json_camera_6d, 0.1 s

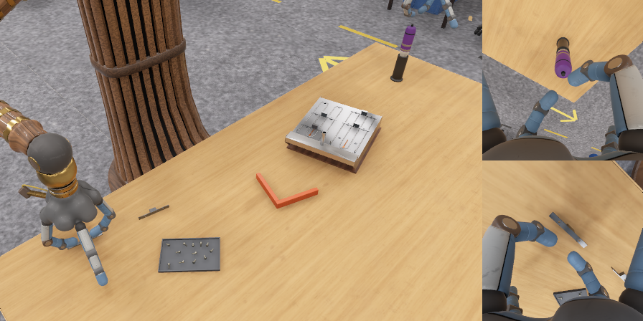R -384 194 1017, -1 74 68, 84 -35 40, 30, tips 0 -25 163, 146 0 158, 0 25 163, -146 0 157. L 617 -515 1463, 0 74 68, -82 39 -42, 29, tips 0 24 163, 146 0 157, 0 -24 163, -146 0 158. Base. Camera 1630, 0 -74 -68
{"right": {"position": [-0.384, 0.194, 1.017], "rotation": [-0.537, -0.575, 0.617, 0.844, -0.354, 0.404], "gripper": 0.030, "thumb": [0.000, -0.025, 0.163], "index": [0.146, 0.000, 0.158], "middle": [0.000, 0.025, 0.163], "ring": [-0.146, 0.000, 0.157]}, "left": {"position": [0.617, -0.515, 1.463], "rotation": [0.573, 0.557, -0.602, -0.820, 0.386, -0.424], "gripper": 0.029, "thumb": [0.000, 0.024, 0.163], "index": [0.146, 0.000, 0.157], "middle": [0.000, -0.024, 0.163], "ring": [-0.146, 0.000, 0.158]}, "base": [0.000, 0.000, 0.000]}

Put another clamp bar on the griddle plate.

{"right": {"position": [-0.383, 0.199, 1.021], "rotation": [-0.536, -0.575, 0.617, 0.844, -0.354, 0.403], "gripper": 0.033, "thumb": [0.000, -0.026, 0.163], "index": [0.146, 0.000, 0.158], "middle": [0.000, 0.027, 0.163], "ring": [-0.145, 0.000, 0.158]}, "left": {"position": [0.617, -0.515, 1.463], "rotation": [0.573, 0.557, -0.602, -0.820, 0.386, -0.424], "gripper": 0.029, "thumb": [0.000, 0.024, 0.163], "index": [0.146, 0.000, 0.157], "middle": [0.000, -0.024, 0.163], "ring": [-0.146, 0.000, 0.158]}, "base": [0.000, 0.000, 0.000]}
